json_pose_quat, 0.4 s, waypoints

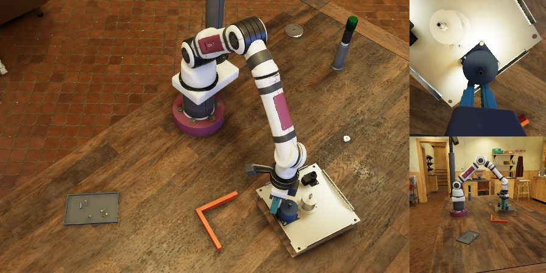R 413 -112 831, 0 0 -100, 46 -89 0, 10. Camera 673 -657 1880, -42 44 -79, 70 71 2
{"arm": {"position": [0.413, -0.112, 0.831], "rotation": [0.002, 0.972, 0.234, 0.000], "gripper": 0.010}}

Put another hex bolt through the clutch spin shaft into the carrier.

{"arm": {"position": [0.404, -0.120, 0.846], "rotation": [-0.001, 0.974, 0.228, -0.002]}}
